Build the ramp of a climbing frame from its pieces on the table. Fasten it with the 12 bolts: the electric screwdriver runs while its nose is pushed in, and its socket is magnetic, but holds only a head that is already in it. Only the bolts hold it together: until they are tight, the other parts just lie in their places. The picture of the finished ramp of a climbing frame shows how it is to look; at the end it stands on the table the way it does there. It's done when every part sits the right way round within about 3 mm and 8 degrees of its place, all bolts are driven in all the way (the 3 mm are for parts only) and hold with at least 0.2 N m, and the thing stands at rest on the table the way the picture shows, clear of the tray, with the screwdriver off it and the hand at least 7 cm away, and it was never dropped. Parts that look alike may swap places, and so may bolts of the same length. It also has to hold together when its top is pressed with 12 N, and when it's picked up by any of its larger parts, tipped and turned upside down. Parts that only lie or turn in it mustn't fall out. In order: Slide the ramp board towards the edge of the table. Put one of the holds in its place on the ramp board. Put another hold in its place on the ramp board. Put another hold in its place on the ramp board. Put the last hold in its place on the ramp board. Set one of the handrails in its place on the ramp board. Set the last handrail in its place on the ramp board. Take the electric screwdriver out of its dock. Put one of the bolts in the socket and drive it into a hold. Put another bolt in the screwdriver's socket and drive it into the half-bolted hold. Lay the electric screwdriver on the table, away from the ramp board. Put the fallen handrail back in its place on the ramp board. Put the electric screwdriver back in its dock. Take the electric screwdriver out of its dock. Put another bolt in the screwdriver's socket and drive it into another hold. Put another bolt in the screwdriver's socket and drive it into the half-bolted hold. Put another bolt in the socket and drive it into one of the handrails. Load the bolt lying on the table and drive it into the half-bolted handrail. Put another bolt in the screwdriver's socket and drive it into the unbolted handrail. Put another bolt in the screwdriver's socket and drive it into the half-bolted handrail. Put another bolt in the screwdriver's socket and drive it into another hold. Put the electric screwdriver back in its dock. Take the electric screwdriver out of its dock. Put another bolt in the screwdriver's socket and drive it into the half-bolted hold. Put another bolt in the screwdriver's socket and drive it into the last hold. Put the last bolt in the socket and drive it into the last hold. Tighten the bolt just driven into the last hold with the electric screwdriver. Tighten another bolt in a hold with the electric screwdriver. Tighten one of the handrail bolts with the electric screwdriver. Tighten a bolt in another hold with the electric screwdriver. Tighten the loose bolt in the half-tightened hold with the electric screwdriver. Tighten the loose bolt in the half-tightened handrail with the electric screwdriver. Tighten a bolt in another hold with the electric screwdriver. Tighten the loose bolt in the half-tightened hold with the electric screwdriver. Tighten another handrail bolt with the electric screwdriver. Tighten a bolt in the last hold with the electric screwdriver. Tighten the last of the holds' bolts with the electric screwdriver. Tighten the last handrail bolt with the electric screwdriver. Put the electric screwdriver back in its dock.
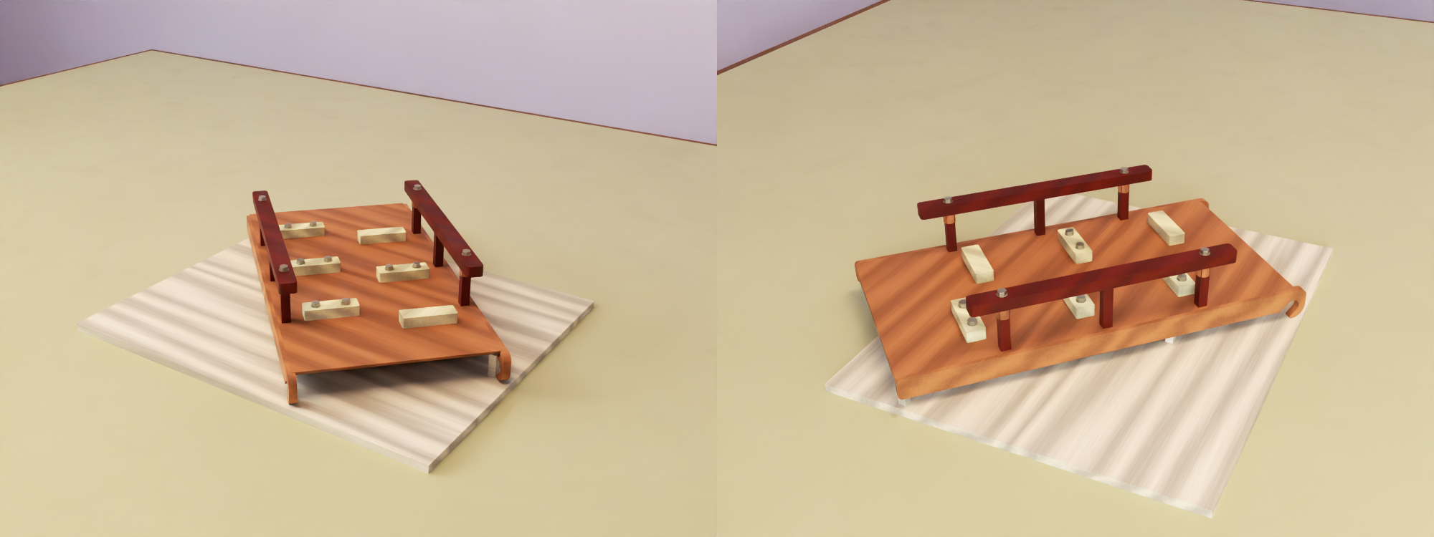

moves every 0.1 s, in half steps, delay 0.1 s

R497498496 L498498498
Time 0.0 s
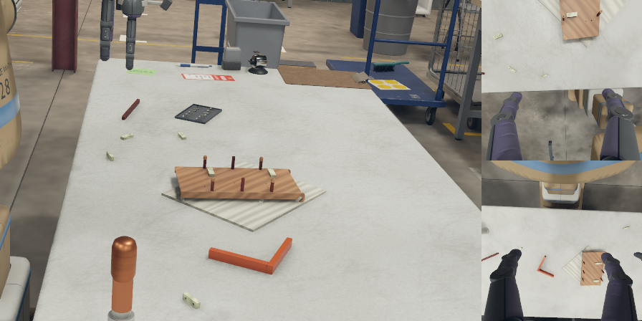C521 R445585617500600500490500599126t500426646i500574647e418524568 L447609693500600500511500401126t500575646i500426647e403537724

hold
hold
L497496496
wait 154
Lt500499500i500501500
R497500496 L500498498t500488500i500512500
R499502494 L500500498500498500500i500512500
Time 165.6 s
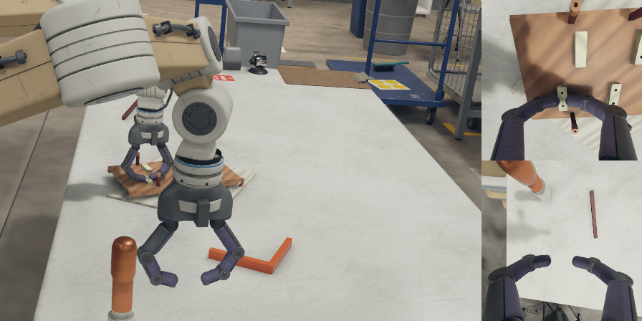C521 R495626473500600500596500528030t500476630i500523631e470541428 L463675667500600500589500545008t500514630i500489629e417577652

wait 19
Lt500497499i500505498
Lt500499500i500502500
Lt500501500i500499500
Lt500503500i500496500
hold
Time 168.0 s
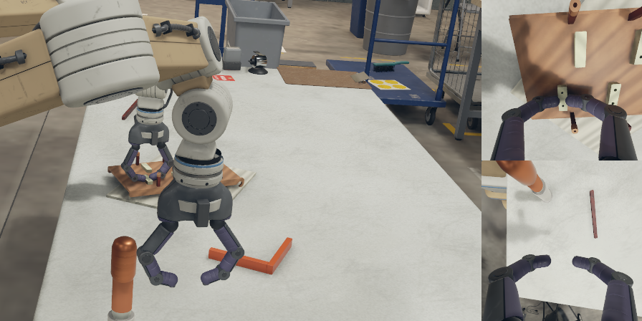C521 R495626473500600500596500528030t500476630i500523631e470541428 L463675667500600500589500546007t500514630i500490630e417577651

Li500496500
hold
hold
Lt500503500i500497501
Li500497501
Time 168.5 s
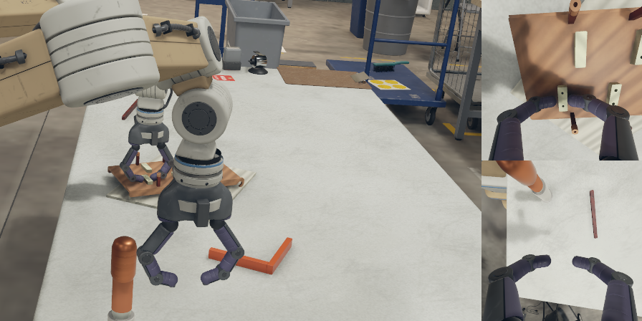C521 R495626473500600500596500528030t500476630i500523631e470541428 L463675667500600500589500546015t500516630i500485630e417577651

hold
hold
Lt500503500i500496500
hold
hold
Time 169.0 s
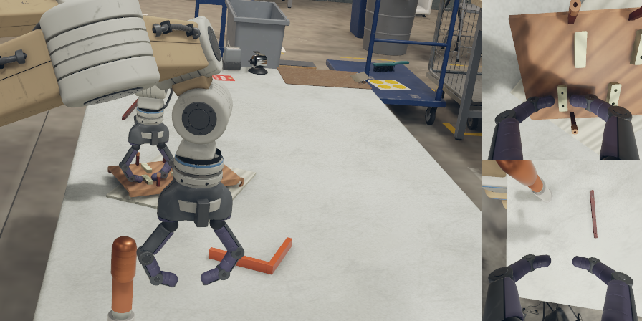C521 R495626473500600500596500528030t500476630i500523631e470541428 L463675667500600500589500546021t500520630i500482630e417577651

Li500499500
Lt500501500i500499500
L498492498
L498484498t500501500i500498500
L498476498
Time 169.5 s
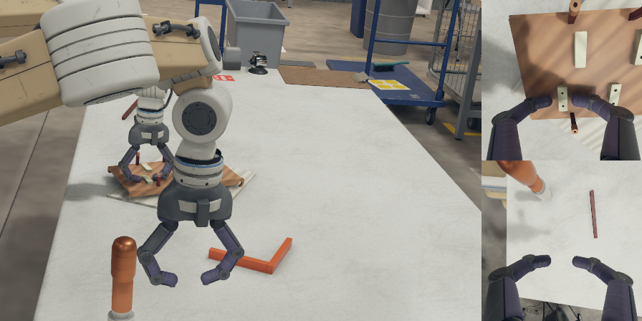C521 R495626473500600500596500528030t500476630i500523631e470541428 L463675667500600500589500546027t500522630i500479630e417577651

L497470496
L497466496
L495466497
L498474498
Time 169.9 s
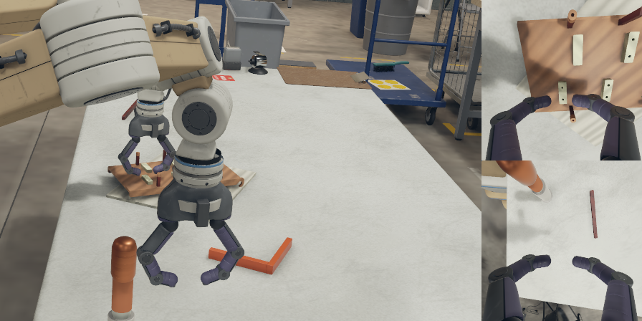C521 R495626473500600500596500528030t500476630i500523631e470541428 L463670667500600500589500546029t500523630i500477630e415574652

L498482498
hold
hold
hold
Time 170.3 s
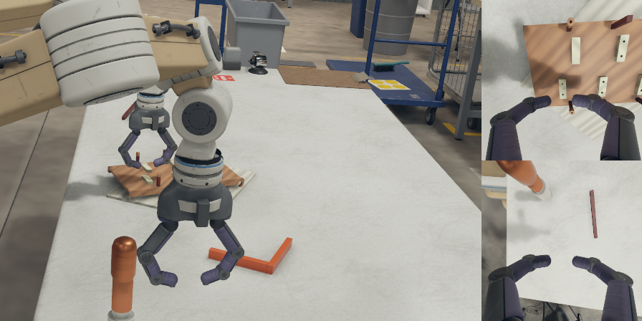C521 R495626473500600500596500528030t500476630i500523631e470541428 L463667667500600500589500546029t500523630i500477630e415572653

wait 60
L498494498
L498490498
L498480498
L498468498
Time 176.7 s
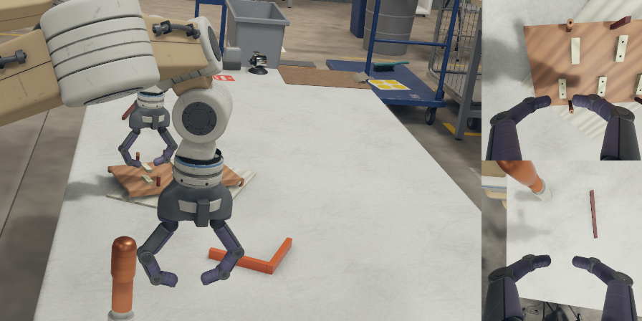C521 R495626473500600500596500528030t500476630i500523631e470541428 L463666667500600500589500546029t500523630i500477630e415572653

L498466498
L497476496
L497486496
hold
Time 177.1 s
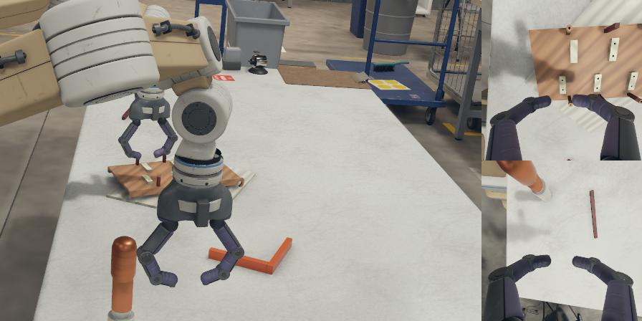C521 R495626473500600500596500528030t500476630i500523631e470541428 L462661667500600500589500546029t500523630i500477630e414569653

hold
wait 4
B502499501
B507498506
B512497510
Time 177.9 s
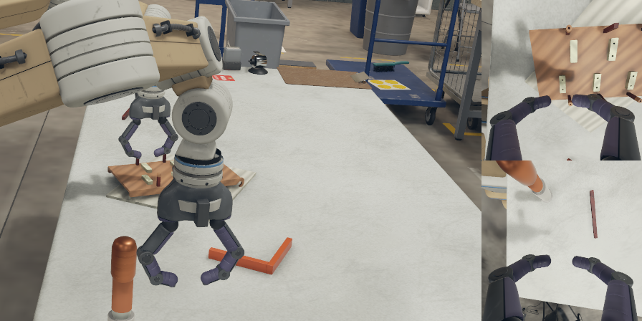C521 R495626473500600500596500528030t500476630i500523631e471541428 L463660667500600500589500546029t500523630i500477630e414569653

B511497509
hold
hold
hold
